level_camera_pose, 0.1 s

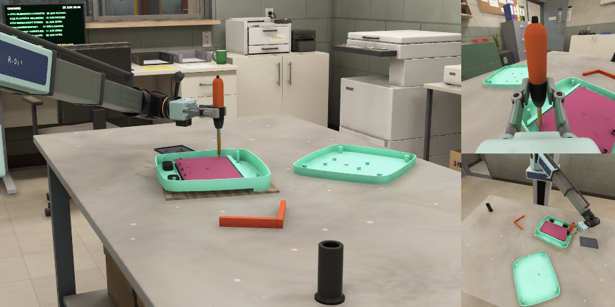R -40 317 1815, 89 0 -45, -45 0 -89, 30. Base. Camera 473, 0 23 97, 100 1 0
R490579704589500455455500411030 B500500500

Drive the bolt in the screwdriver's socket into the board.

R490580704589500455455500411001
